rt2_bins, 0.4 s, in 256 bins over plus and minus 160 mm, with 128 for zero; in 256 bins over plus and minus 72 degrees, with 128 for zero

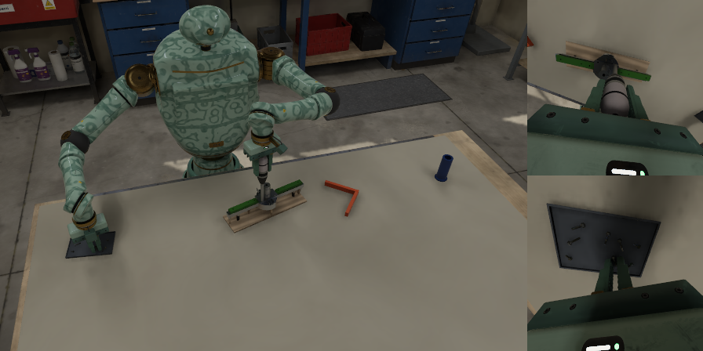R 513 -477 15, 0 -1 -100, -22 98 -1, 9. L 504 95 216, 0 0 -100, 26 -97 0, 36. Base. Camera 1556 -194 1159, -72 20 -66, 27 96 0

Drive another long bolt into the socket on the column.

0 131 128 129 128 128 128 233 128 128 128 128 128 128 194 128 128 128
